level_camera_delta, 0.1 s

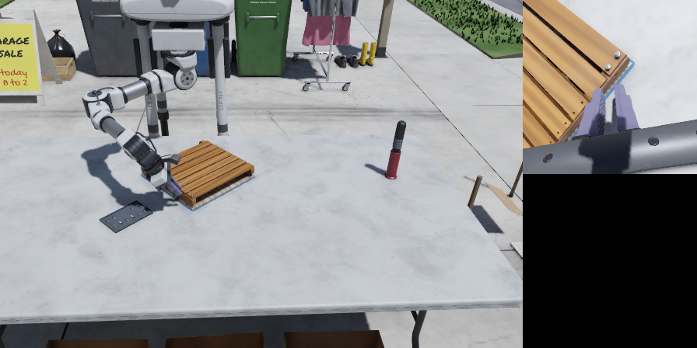R -264 895 1271, 46 86 22, 15 17 -97, 14. Base. Camera 1727, 1 54 84, 100 -2 0

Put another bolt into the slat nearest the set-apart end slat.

R467501499514518530496 B500500500
